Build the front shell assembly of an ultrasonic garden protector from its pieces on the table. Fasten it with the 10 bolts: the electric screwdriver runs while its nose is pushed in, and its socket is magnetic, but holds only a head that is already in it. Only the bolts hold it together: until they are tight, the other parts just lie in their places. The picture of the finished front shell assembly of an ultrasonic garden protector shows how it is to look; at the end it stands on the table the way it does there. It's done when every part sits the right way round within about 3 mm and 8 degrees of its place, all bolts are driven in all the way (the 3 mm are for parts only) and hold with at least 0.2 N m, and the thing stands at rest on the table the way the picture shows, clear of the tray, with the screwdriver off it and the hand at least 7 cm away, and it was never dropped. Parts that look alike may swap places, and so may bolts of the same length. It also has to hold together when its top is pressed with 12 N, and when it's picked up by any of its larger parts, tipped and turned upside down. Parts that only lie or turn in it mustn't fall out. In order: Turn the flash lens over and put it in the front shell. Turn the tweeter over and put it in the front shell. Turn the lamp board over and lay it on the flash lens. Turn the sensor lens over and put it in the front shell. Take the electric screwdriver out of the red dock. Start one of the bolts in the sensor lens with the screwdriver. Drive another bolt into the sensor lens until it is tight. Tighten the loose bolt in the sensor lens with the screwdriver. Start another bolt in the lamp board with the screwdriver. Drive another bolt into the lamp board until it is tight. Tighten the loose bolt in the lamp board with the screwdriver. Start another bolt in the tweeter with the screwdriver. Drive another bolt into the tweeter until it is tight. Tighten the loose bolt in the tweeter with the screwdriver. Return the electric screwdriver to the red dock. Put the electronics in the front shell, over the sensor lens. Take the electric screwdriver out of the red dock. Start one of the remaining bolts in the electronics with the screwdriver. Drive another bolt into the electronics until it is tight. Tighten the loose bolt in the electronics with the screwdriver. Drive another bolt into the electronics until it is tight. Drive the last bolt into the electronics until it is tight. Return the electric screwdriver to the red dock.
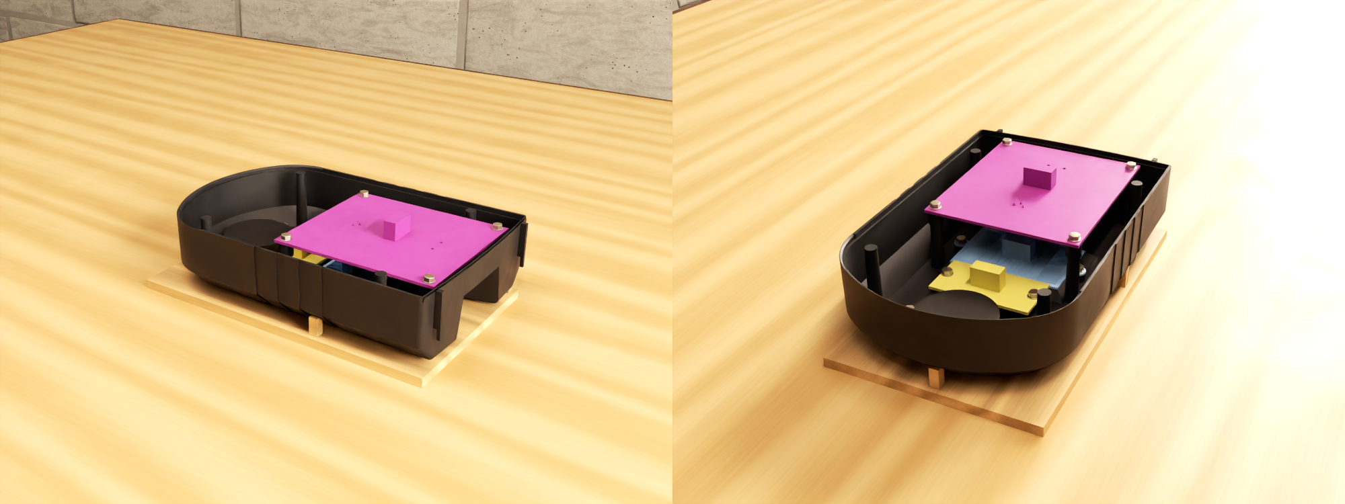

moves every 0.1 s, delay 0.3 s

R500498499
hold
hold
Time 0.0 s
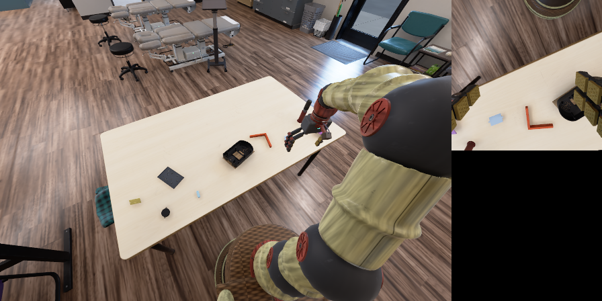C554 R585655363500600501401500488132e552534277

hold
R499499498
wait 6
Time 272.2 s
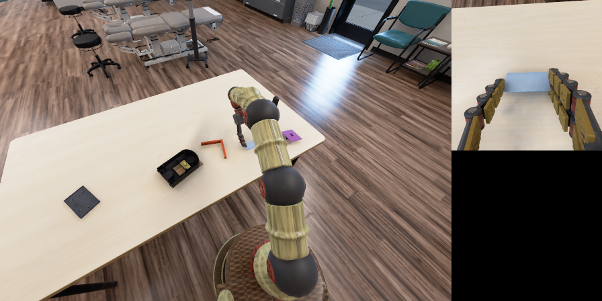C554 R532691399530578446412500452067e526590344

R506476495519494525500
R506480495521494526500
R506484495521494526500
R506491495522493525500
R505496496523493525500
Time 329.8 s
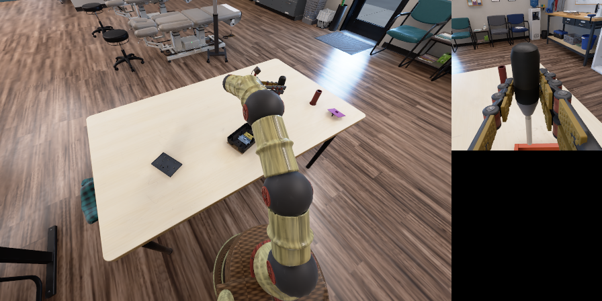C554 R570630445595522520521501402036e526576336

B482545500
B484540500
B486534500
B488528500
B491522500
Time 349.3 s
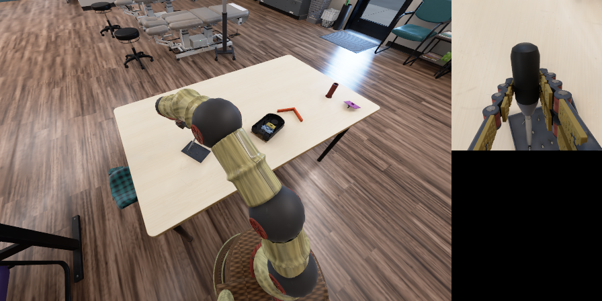C554 R462673408538586534567500426036e493564310

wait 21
R501497498500501500500
R501496497500502500500
R501495495501503500500
R501494494501504500500
R501494494500503500500
R499496495
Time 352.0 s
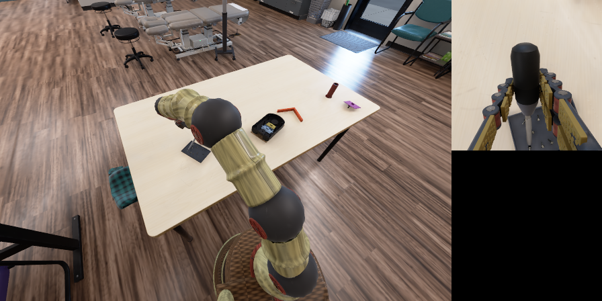C554 R462672408539586534566500425036e493564309

R499498496
R498500496
R499500497
R498500497
R497500498500501500500
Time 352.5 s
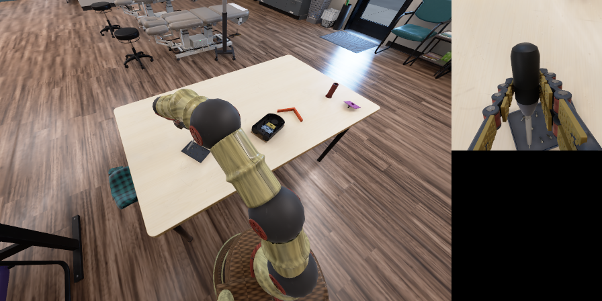C554 R461671405540586532563500422036e492564309

R495500499500503500500
R494499500
R494499501501502500500
hold
R500498500
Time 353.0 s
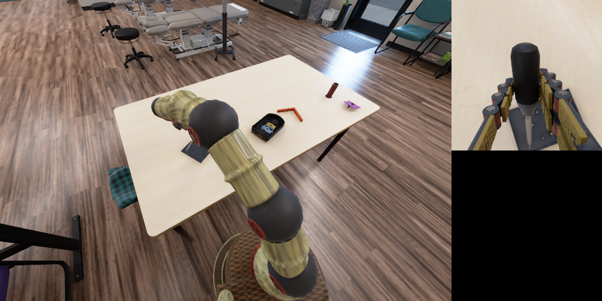C554 R459673405540586531562500421036e491565309

R501498500
hold
hold
hold
hold
hold
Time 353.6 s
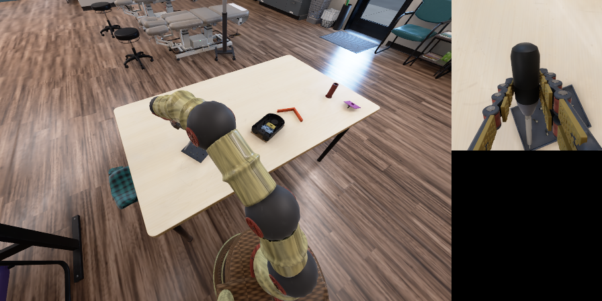C554 R457673405540587530560500420036e490567310

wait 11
R500498499
R499498500
R497498501
R496498501
R496497500
R498496499
R500496498
R501496499
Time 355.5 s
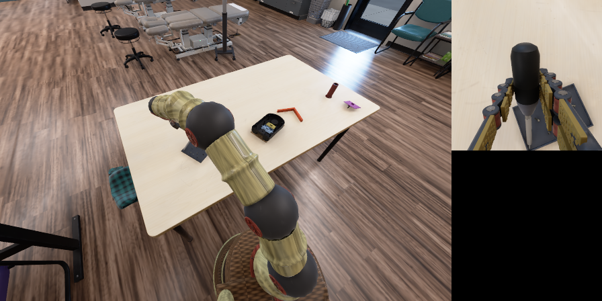C554 R456673406540586530560500420036e489568311

R503497501499500502500
R505500502497500504500
R506502503496501506500
R506504502496500506500
R506504502496500506500
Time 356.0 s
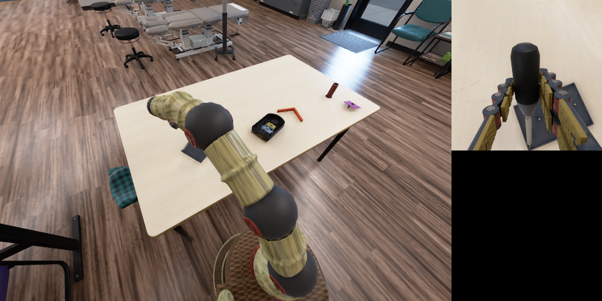C554 R456672406540586531560500420036e489568310

R506504502496500506500
R506503502496500505500
R506504502496500505500
R506505502496500506500
R506504502496500506500
